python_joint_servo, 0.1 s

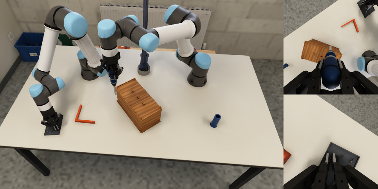R joints -35 16 128 152 71 -69, 571 -520 38, 29 20 -94, 58 -82 0, 8. L joints 44 26 48 74 90 13, 448 -134 415, 0 -1 -100, -50 -86 1, 34. Camera 1195 72 1197, -62 -5 -78, -8 100 0
right.servo_j([-0.611, 0.284, 2.240, 2.647, 1.241, -1.202])
right.gripper.move(0.008)
left.servo_j([0.760, 0.452, 0.838, 1.295, 1.568, 0.233])
left.gripper.move(0.034)

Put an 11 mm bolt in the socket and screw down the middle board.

right.servo_j([-0.609, 0.293, 2.240, 2.657, 1.242, -1.201])
right.gripper.move(0.009)
left.servo_j([0.760, 0.452, 0.835, 1.293, 1.568, 0.233])
left.gripper.move(0.024)
